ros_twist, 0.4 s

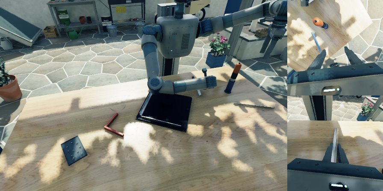R 367 72 17, -75 20 -63, 25 97 0, 20. L 513 402 290, 0 2 -100, -83 55 0, 80. Base. Camera 1225 -558 743, -75 17 -64, 24 97 -3

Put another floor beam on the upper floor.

right_twist: {linear: {x: -0.001, y: 0.000, z: 0.013}, angular: {x: -0.01, y: 0.00, z: 0.00}}
right_gripper: {position: 0.000}
left_twist: {linear: {x: -0.001, y: -0.006, z: -0.001}, angular: {x: -0.02, y: -0.01, z: 0.01}}
left_gripper: {position: 0.080}
cmd_vel: {linear: {x: 0.000, y: 0.000}, angular: {z: 0.000}}
